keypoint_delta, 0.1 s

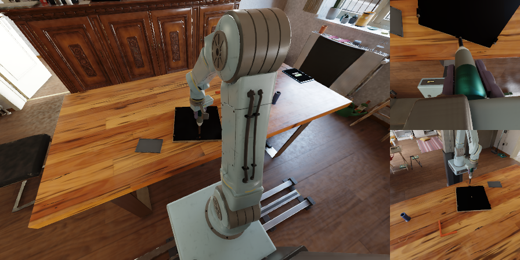R 10 490 498, -1 100 1, 84 0 54, 35. Base. Camera 710, 0 77 64, 100 0 0

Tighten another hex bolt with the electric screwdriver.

R502501500509499505493499495
